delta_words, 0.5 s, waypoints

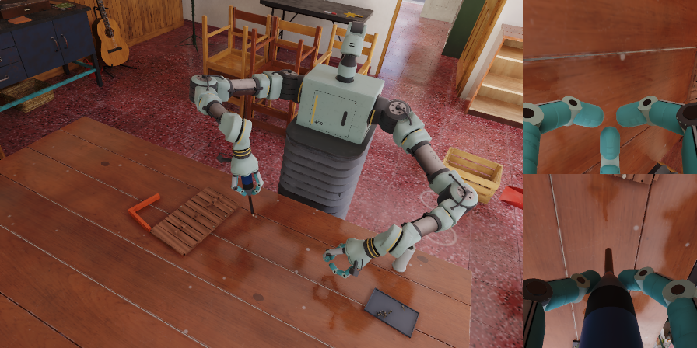R 20 810 884, 19 98 -4, 80 -13 59, 21, tips 0 -18 146, 16 8 146, -17 8 146. L 294 934 695, -66 73 19, -76 -64 -16, 14, tips 0 15 132, 13 -8 133, -12 -7 132. Base. Camera 997, 5 64 77, 100 -8 0

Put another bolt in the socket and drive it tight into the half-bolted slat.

R left 97 down 9 away 78 tipnear 1 ccw 21 tipleft 6 close 15t498518490i473487481m530486479 L right 79 down 7 near 61 tipaway 30 ccw 55 tipright 26t500500500i500500500m500500500 B500500500
